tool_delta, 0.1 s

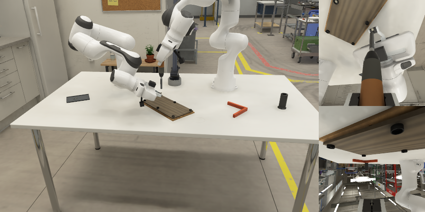R -16 561 1365, 88 46 11, -13 0 99, 2. L 1 374 1369, -46 88 14, -31 -1 -95, 30. Camera 1439, -1 42 91, 100 3 0

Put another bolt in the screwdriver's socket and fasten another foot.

R500500500500500500498 L502501503499500498470
